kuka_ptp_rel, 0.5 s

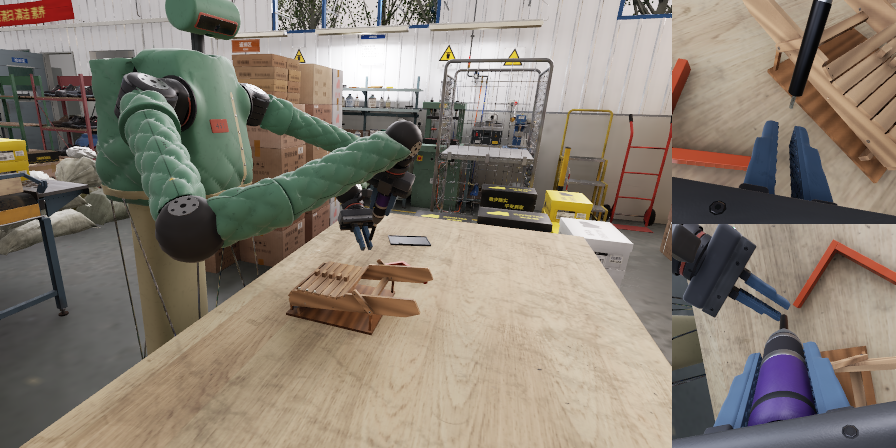R joints 61 38 -58 107 -83 97 -24, 695 -87 989, -29 36 -88, 95 2 -31, 34. L joints 63 44 -92 126 23 -44 -128, 641 -21 850, 51 -61 -61, -77 -64 0, 12. Torso joints 687. Camera 946 -1071 1248, -34 89 -29, 93 37 3

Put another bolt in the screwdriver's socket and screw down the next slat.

R: PTP_REL {A1 0.69, A2 1.84, A3 0.50, A4 1.49, A5 0.36, A6 1.03, A7 0.07}
R: GRIP(23.8)
L: PTP_REL {A1 0.03, A2 2.39, A3 0.73, A4 0.80, A5 3.09, A6 0.17, A7 2.27}
L: GRIP(22.8)
